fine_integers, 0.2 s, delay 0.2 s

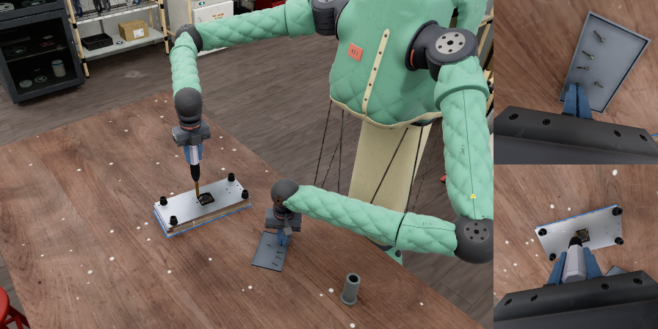R 725 -188 219, 0 0 -100, -98 19 0, 29. L 606 131 15, 0 0 -100, 68 -73 0, 2. Base. Camera 1261 790 1061, -48 -62 -62, -79 61 0
72466,-18766,21910,19991,-24223,-15,2919,60637,13073,1519,-29219,-11437,-17,174,0,0,0

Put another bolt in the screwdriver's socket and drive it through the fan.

72434,-18699,21585,19981,-24216,61,1893,61014,12415,4231,-30612,-9954,131,0,6,-3,3
